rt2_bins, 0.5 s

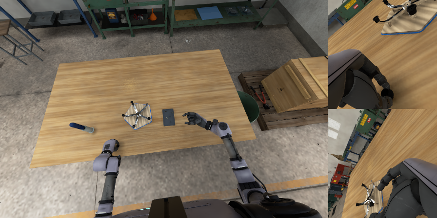R 400 -178 172, 0 100 0, 91 0 -42, 27, tips 15 18 125, 23 75 125, 5 44 74, -11 40 66, -27 38 59. L 301 338 21, 0 0 -100, -100 -9 0, 5, tips 14 -30 125, 21 -56 126, 5 -45 65, -12 -42 58, -28 -39 53. Base. Camera 215 -7 890, 36 -4 -93, -12 -99 0

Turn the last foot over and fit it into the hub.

0 129 173 127 128 128 128 184 128 128 128 128 128 128 128 128 128 128 128 128 128 128 128 136 97 155 97 111 113 255 128 128 128 128 128 128 128 128 128 128 128 128 128 128 128 128 128 128
